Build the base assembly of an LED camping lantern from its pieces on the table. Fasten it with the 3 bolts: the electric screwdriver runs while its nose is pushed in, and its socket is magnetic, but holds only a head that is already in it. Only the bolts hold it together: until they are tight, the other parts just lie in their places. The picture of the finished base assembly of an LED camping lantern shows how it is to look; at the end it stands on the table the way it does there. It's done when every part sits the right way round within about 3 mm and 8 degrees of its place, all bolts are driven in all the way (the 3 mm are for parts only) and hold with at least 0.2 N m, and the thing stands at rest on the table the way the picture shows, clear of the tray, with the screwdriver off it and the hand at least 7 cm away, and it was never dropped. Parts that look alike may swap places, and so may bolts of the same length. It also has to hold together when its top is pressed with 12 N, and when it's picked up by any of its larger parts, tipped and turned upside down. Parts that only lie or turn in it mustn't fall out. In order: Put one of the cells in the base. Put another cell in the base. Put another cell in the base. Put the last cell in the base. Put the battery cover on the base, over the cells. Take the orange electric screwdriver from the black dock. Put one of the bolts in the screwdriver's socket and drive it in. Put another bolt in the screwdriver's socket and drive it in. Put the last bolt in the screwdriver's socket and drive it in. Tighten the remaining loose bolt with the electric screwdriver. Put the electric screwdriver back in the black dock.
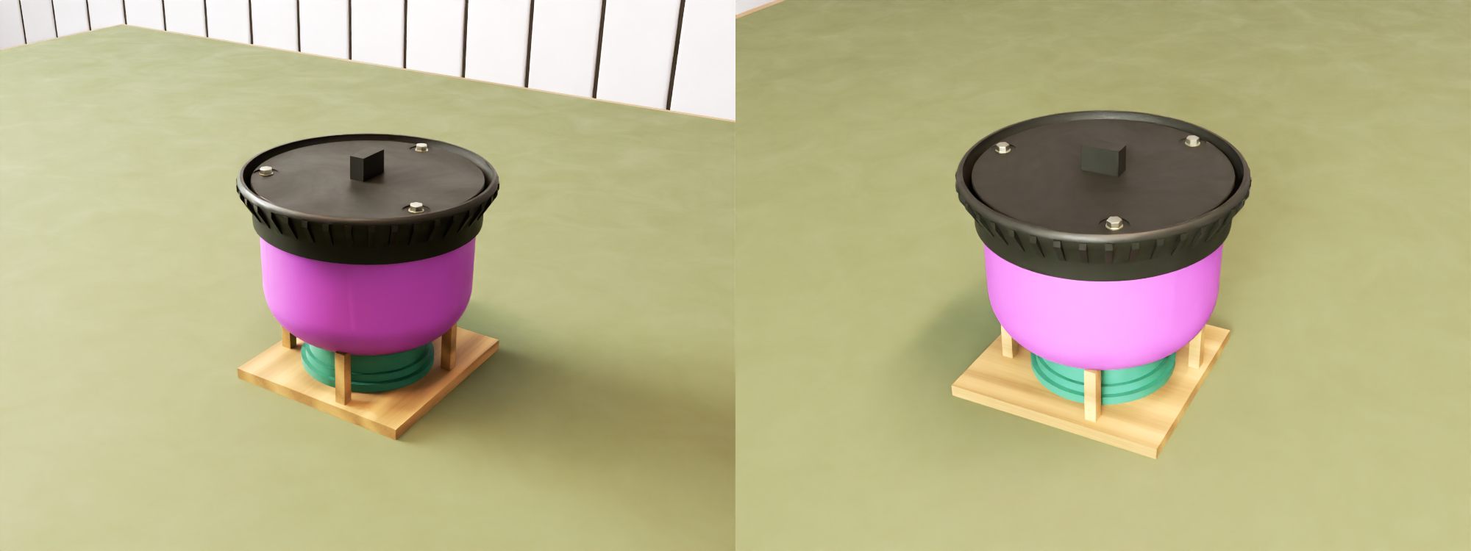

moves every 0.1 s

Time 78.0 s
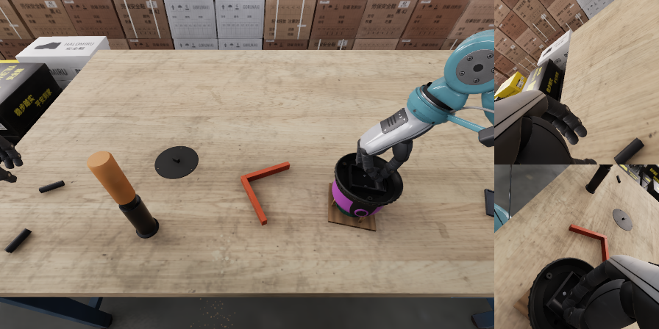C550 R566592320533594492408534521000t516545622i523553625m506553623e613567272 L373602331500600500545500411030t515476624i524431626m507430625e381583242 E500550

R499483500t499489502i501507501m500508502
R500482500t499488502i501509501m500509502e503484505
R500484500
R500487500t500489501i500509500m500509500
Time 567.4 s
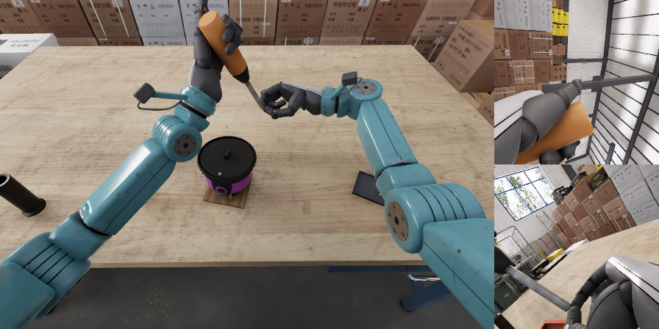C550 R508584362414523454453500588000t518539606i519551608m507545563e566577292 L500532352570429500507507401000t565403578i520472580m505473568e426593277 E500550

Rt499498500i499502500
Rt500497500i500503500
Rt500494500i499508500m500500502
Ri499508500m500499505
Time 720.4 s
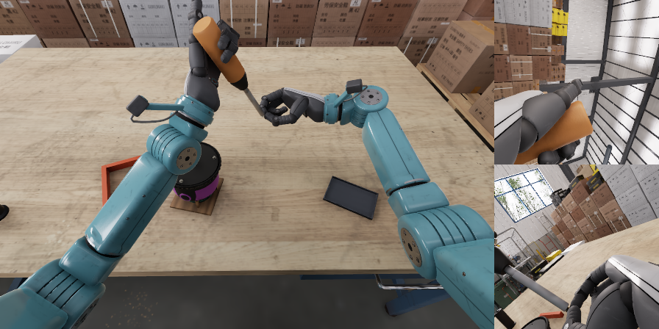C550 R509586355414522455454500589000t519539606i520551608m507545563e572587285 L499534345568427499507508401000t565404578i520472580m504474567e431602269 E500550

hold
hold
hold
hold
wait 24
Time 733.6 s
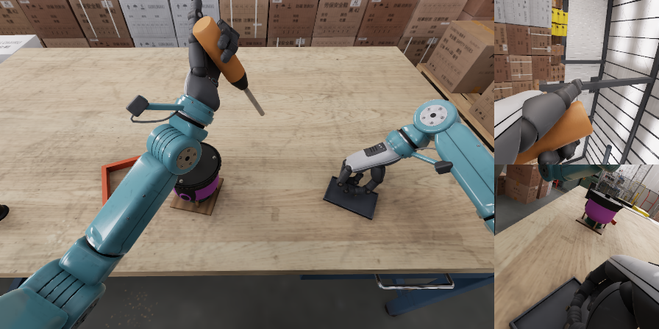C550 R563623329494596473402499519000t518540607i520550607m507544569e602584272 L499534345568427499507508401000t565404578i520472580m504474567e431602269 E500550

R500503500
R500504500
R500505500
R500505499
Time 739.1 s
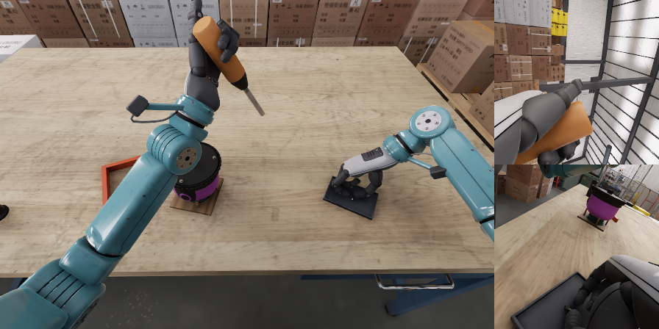C550 R563626329494596473402499519002t518535606i518559608m507544575e601585271 L499534345568427499507508401000t565404578i520472580m504474567e431602269 E500550

R501491502
R503491504
R504493507
R505494509499500500500
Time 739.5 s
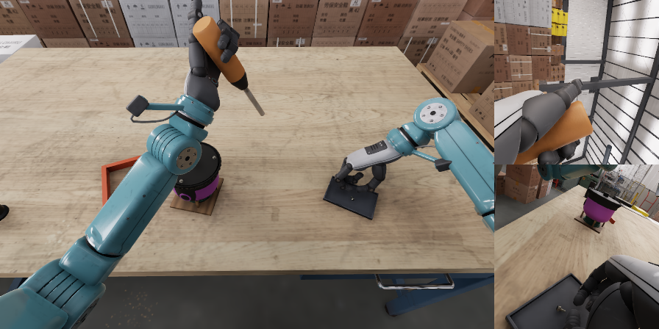C550 R565623332494596473402499519002t518535606i518559608m507544575e601584273 L499534345568427499507508401000t565404578i520472580m504474567e431602269 E500550

R504496507
hold
hold
R500500500
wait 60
R500500499
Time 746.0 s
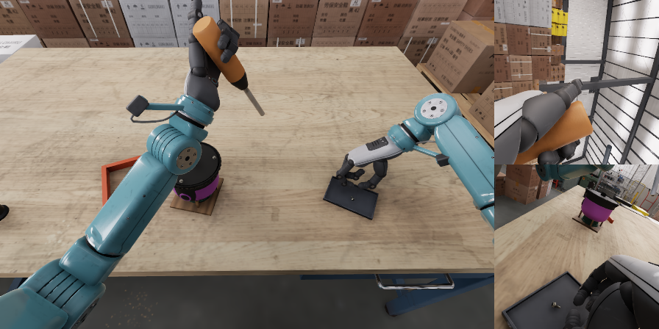C550 R565622333494596472402499519002t518535606i518559608m507544575e600582275 L499534345568427499507508401000t565404578i520472580m504474567e431602269 E500550

R499501498500498500500
R498503497500497500500
R498503496501497500500
R499503496501497500500
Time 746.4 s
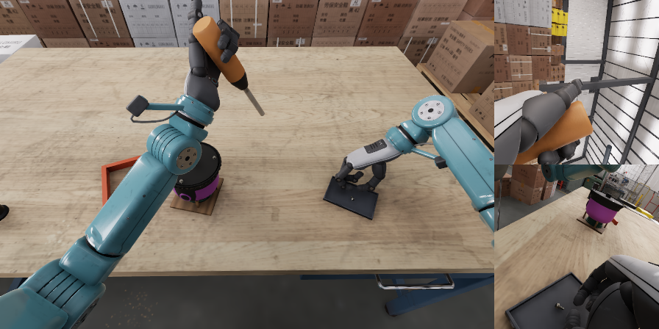C550 R565623331495596473401499515002t518535606i518559608m507544575e600583275 L499534345568427499507508401000t565404578i520472580m504474567e431602269 E500550

R499502496500497500500
R498503496
R498503496500498500500
R498503496500497500500
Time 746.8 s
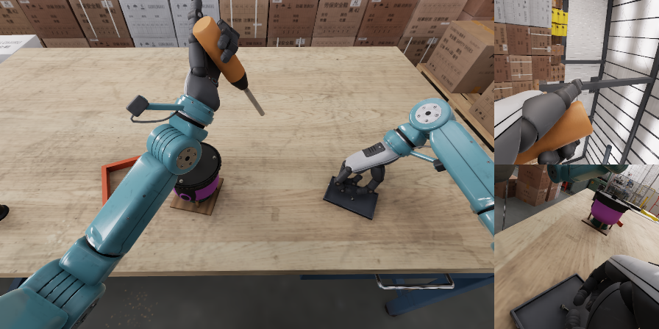C550 R564624330496596473401499512002t518535606i518559608m507544575e600583274 L499534345568427499507508401000t565404578i520472580m504474567e431602269 E500550

R499503496500497500500
R499504497500498500500
R499504498
R499504499500499500500
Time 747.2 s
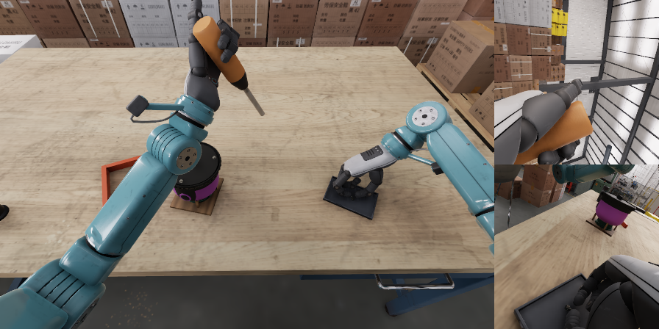C550 R564626329497596472400499509002t518535606i518559608m507544575e600584274 L499534345568427499507508401000t565404578i520472580m504474567e431602269 E500550

R500504499
R500505499500499500500
R500505499
R500499500500500500500
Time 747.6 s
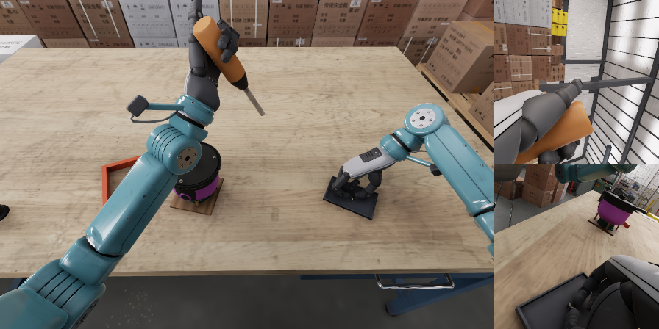C550 R564627329497596473400499508001t518535606i519559608m507544575e599584274 L499534345568427499507508401000t565404578i520472580m504474567e431602269 E500550

hold
hold
R500500499
hold
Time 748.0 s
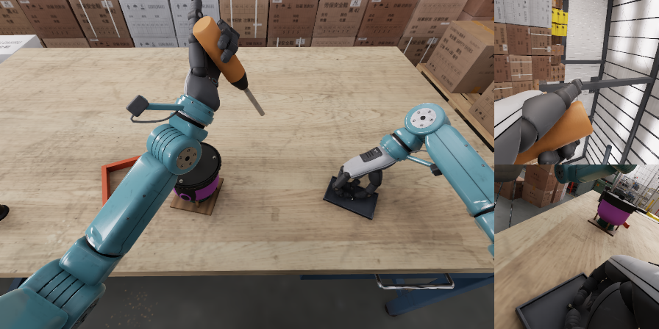C550 R564627329497596472400499508001t518535606i519559608m507544575e599584274 L499534345568427499507508401000t565404578i520472580m504474567e431602269 E500550

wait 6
R500501500
R500502500
R500502500
hold
Rt500502500i500498500
Rt499504500i500495500
hold
R500502499i501495500
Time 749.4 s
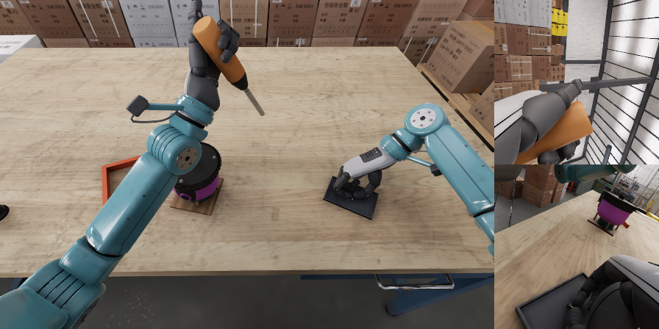C550 R564627329497596473400499508000t517538606i519555608m507544575e599584274 L499534345568427499507508401000t565404578i520472580m504474567e431602269 E500550

Ri500496500
Rt500501501i500497500
Rt500503501
Rt500499500m500500499
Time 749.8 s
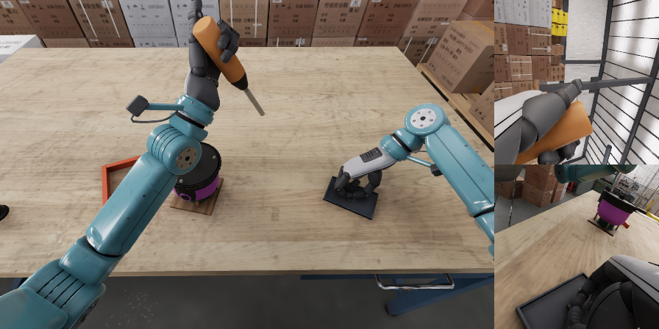C550 R564627329497596473400499508000t517539606i519552608m507544574e599584274 L499534345568427499507508401000t565404578i520472580m504474567e431602269 E500550

Rt500500499i500498499m500500497
R500501500
R500500499t500501500i500498499m500500497
R500497499m500500497
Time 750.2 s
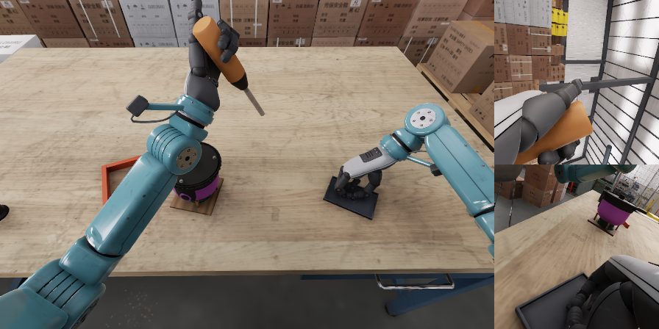C550 R564627329497596473400499508000t517539606i519552608m507544571e599584274 L499534345568427499507508401000t565404578i520472580m504474567e431602269 E500550

R500495499
R500493500m500500498
R500492500
R500492500
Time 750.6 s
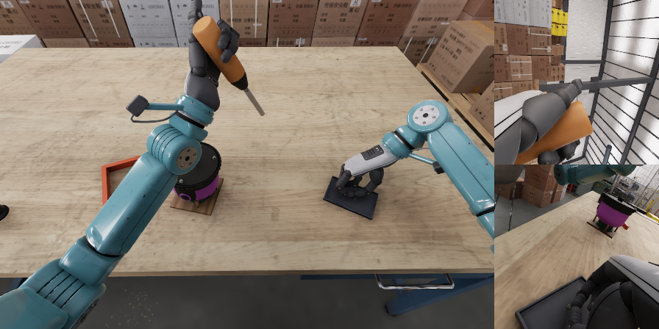C550 R564624328497596472400499508000t517539606i519552608m507544569e600584274 L499534345568427499507508401000t565404578i520472580m504474567e431602269 E500550

R500492500
R500494500
R500495500t500502499
hold
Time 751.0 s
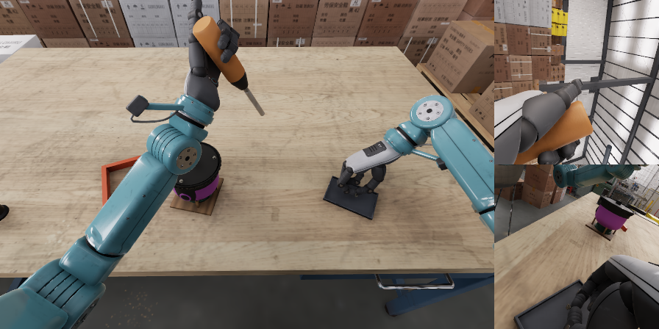C550 R564622328497596472400499508000t517539606i519552608m507544569e600583274 L499534345568427499507508401000t565404578i520472580m504474567e431602269 E500550

hold
R501500500
hold
hold
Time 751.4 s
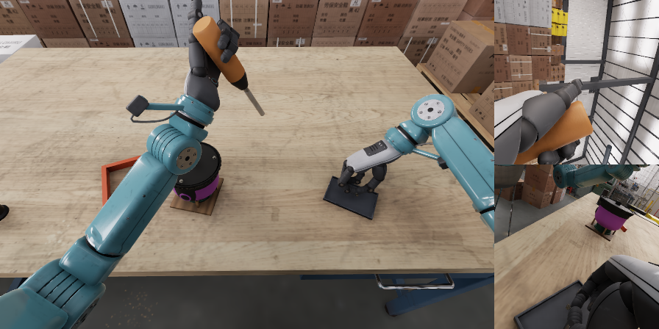C550 R564621329497596472400499508000t517539606i519552608m507544569e601583274 L499534345568427499507508401000t565404578i520472580m504474567e431602269 E500550

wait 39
R499499500
R498492501 L498500498501500499500
R495484503500501501500 L494501497503499497500
R488480507497505504500 L495502497
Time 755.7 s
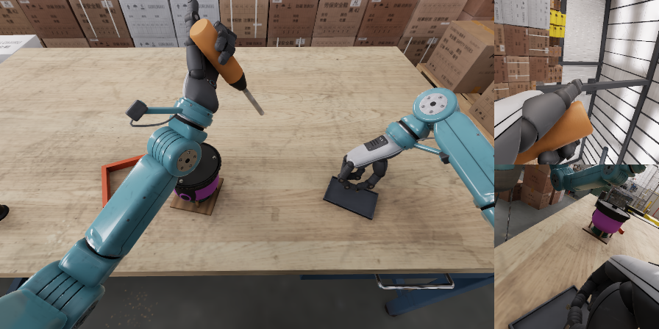C550 R562617329496596472400498510000t517539606i519552608m507544569e600582275 L497534344566425498508510401000t565404578i520472580m504474567e431602269 E500550

R481480511494509508500 L498500499501500499500
R477482513492512510500
R475486514491512510500 L500499500
R475488514490512510500
